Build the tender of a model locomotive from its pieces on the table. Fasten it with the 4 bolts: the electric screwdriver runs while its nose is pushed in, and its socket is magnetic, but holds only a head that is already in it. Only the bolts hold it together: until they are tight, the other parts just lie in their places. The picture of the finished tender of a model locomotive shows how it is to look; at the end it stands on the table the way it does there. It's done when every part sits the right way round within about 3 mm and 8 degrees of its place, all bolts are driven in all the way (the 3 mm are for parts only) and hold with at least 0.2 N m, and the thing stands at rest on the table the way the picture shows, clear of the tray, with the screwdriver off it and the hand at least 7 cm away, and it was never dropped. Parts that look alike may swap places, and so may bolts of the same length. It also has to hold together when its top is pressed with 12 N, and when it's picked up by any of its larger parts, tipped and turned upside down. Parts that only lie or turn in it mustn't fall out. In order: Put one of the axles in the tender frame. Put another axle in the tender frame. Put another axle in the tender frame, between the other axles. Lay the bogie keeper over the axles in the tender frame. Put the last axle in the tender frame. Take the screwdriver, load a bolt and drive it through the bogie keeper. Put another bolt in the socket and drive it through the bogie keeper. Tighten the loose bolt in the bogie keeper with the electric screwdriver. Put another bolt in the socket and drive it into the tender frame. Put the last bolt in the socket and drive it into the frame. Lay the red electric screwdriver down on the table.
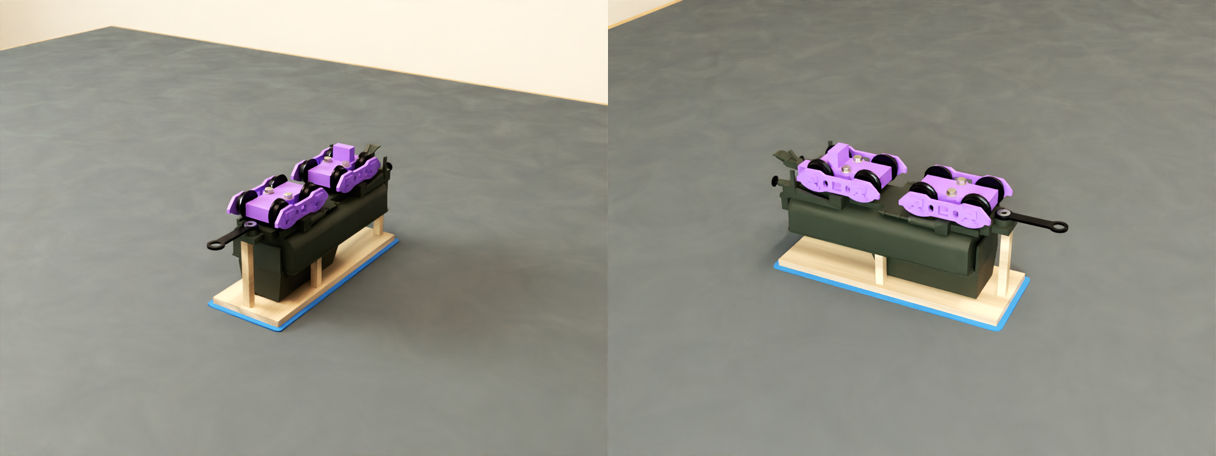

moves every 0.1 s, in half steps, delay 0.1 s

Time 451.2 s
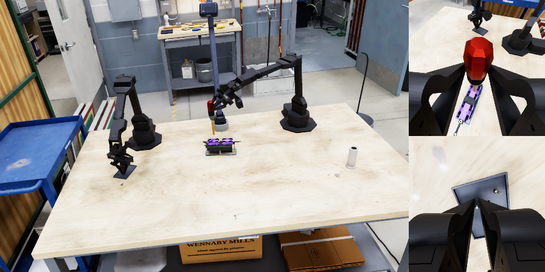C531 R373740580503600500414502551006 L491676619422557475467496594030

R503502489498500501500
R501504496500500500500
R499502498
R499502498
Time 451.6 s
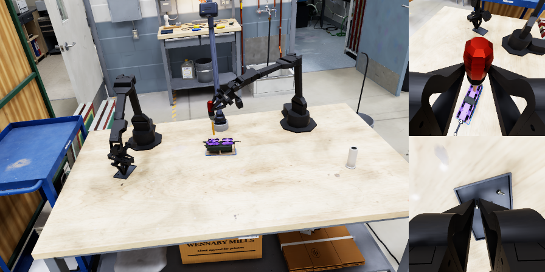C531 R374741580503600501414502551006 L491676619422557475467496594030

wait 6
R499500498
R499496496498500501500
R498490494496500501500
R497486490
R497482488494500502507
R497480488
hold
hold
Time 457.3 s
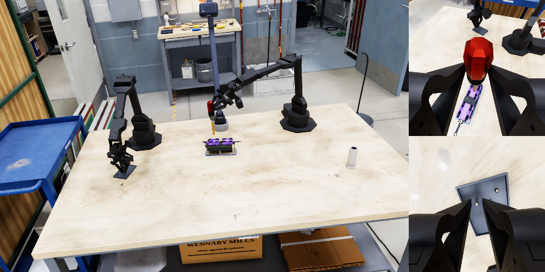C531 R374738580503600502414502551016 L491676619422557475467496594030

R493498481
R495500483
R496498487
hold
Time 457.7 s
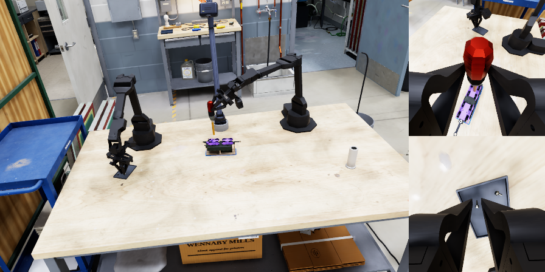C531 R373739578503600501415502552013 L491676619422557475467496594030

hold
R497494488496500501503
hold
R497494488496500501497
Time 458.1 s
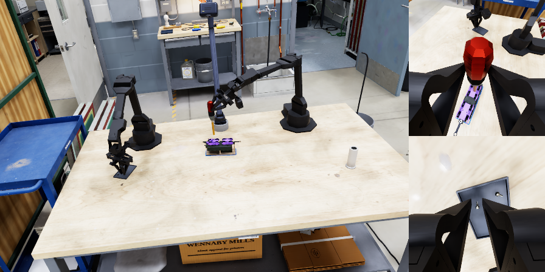C531 R373739578503600501415502552016 L491676619422557475467496594030

hold
hold
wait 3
R497496490496500501503
hold
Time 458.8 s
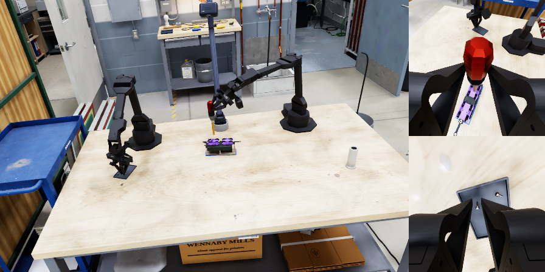C531 R373739578503600501415502552013 L491677619422557475467496594030

R497496490496500501497
hold
R498496492498500501497
hold
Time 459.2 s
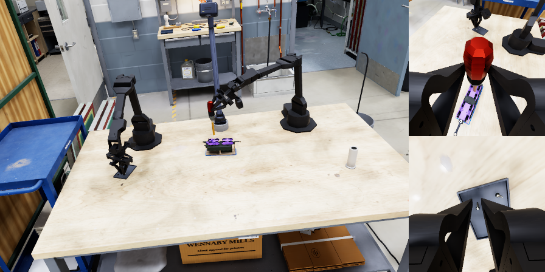C531 R373739578503600500415503552013 L491677619422557475467496594030

hold
hold
R498494492
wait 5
R498494494
R499498496
R500500500
R501506504
R502510508
R504512505
R503512503
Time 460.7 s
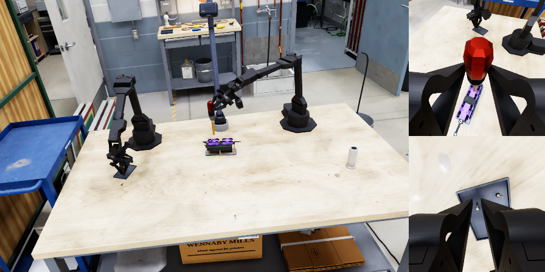C531 R373740579503600500415502552012 L491677619422557475467496594030

R502512501
R502510501
hold
R502504499
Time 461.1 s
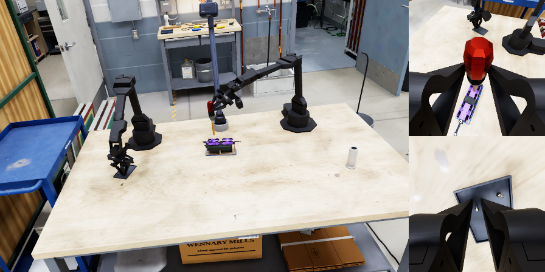C531 R373742579503600499415503552012 L491677619422557475467496594030

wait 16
R501502498
R500498494
R499494490
R499490490
R499488490
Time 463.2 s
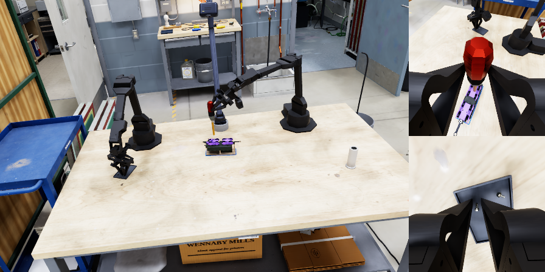C531 R373742579503600500415502552012 L491677619422557475467496594030

R499488490
hold
hold
hold
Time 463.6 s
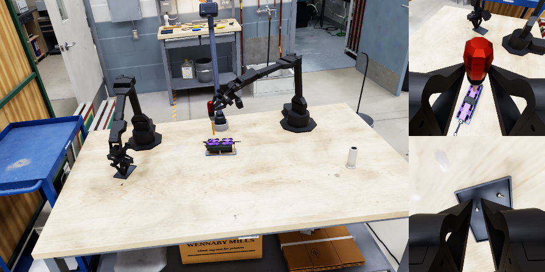C531 R373741579503600500415502552012 L491677619422557475467496594030

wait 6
R500496494
R499500498
R500504500
R501510502
hold
hold
hold
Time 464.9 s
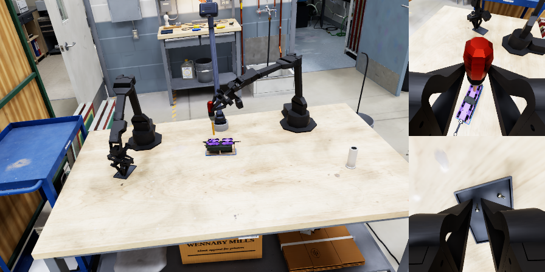C531 R373742579503600499415503552012 L491677619422557475467496594030

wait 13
R501506502499500498495
hold
hold
R506506498499500498497
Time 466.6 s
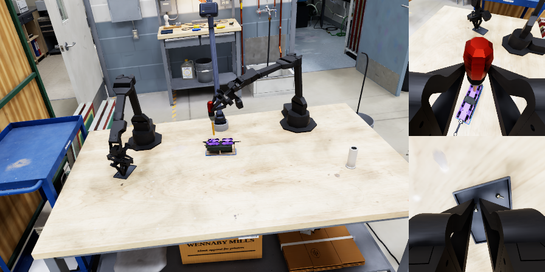C531 R373742579503600499415503552006 L491677619422557475467496594030

hold
hold
hold
R508506498499500498497
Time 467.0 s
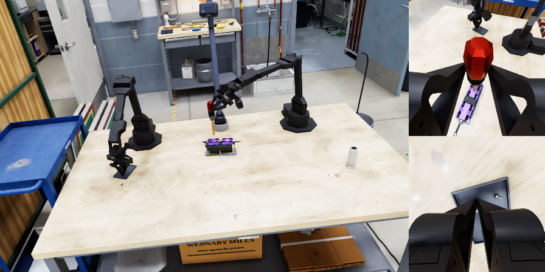C531 R372742579503600499415503552002 L491677619422557475467496594030

hold
hold
R508506498499500498504
hold
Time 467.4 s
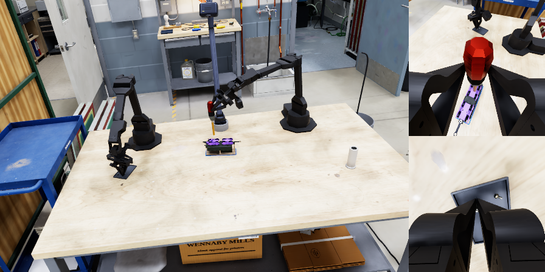C531 R372742579503600499415503552001 L491677619422557475467496594030

hold
hold
hold
hold
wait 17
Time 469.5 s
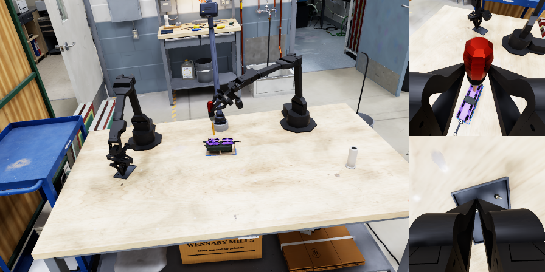C531 R372742579503600499415503552002 L491677619422557475466496594030

hold
hold
hold
hold
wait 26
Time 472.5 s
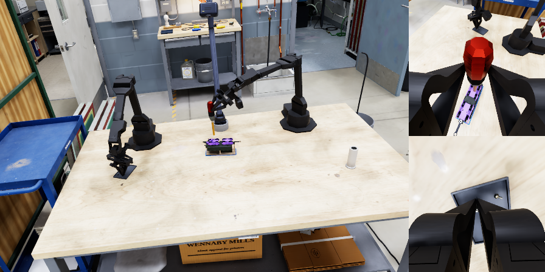C531 R372742579503600499415503552002 L491677619422557475466496594030

hold
hold
hold
hold
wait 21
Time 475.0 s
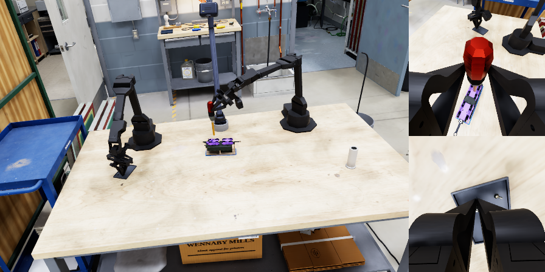C531 R372742579503600499415503552002 L491677619422557475466496594030

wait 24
L502468501496500507500
L504464505495500512500
L508462512494500514500
L508462514492500517500
L509460516492500517500
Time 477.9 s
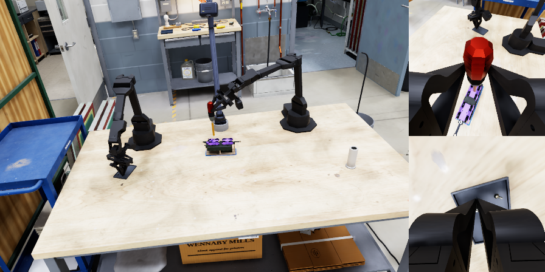C531 R372742579503600499415503552002 L491679619421556475466496594030

L508464514
L505472511495500512500
L504470507
hold
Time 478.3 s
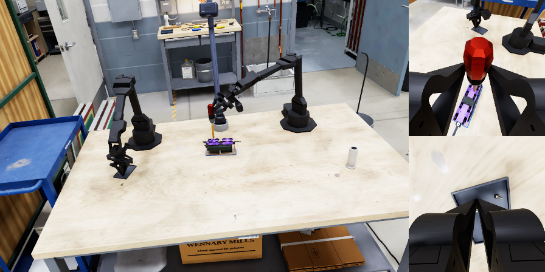C531 R372742579503600499415503552002 L491682620420555474467496594030

hold
hold
hold
hold
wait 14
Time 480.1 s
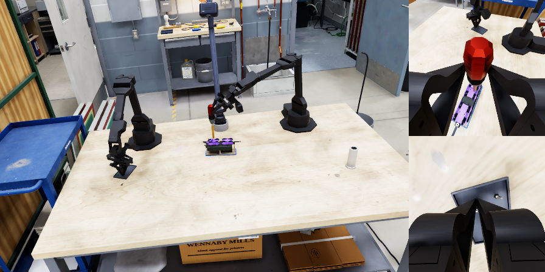C531 R372742579503600499415503552002 L491682621420555474467496594030

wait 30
L505458503
hold
L508460500
L510460499
L512462499
hold
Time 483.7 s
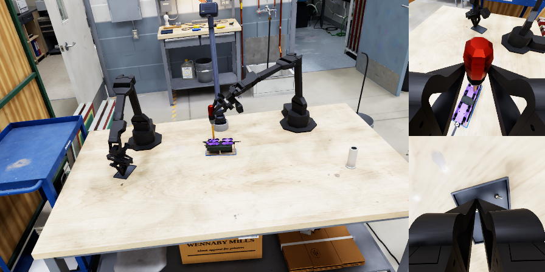C531 R372742579503600499415503552002 L491683621420555475467496594030

L510458497
L508460498
hold
L508462500
